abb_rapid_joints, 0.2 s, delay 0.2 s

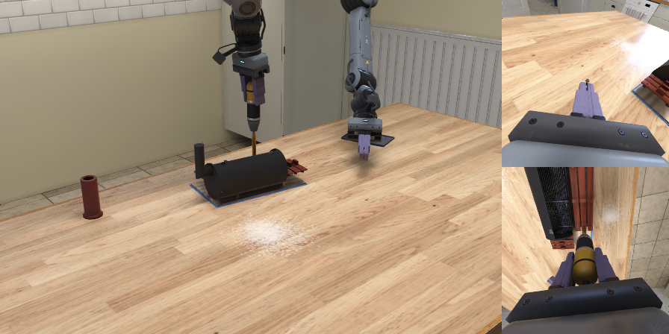R joints 67 53 -117 122 -48 -31 58, 264 -207 223, 1 12 -99, -100 1 0, 36. L joints 26 13 -91 41 21 18 -130, 473 9 68, 58 -69 -43, -76 -64 0, 2. Torso joints 665. Base. Camera 1430 -1188 647, -71 59 -38, 64 77 -1
T_ROB_R: MoveAbsJ [66.7,52.6,-117.0,121.5,-47.9,-31.3,58.0], vmax, fine, tool0;
T_ROB_R: g_MoveTo 35.8;
T_ROB_L: MoveAbsJ [25.8,13.2,-90.9,41.2,21.3,17.8,-129.9], vmax, fine, tool0;
T_ROB_L: g_MoveTo 1.8;
Set_torso [665.0];
Set_base [0.0,0.0,0.0];

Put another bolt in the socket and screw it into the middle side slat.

T_ROB_R: MoveAbsJ [66.4,52.5,-117.1,121.3,-47.6,-31.4,57.6], vmax, fine, tool0;
T_ROB_R: g_MoveTo 0.0;
T_ROB_L: MoveAbsJ [25.8,13.2,-90.9,41.0,21.3,17.9,-129.9], vmax, fine, tool0;
T_ROB_L: g_MoveTo 0.0;
Set_base [-0.1,0.0,0.0];
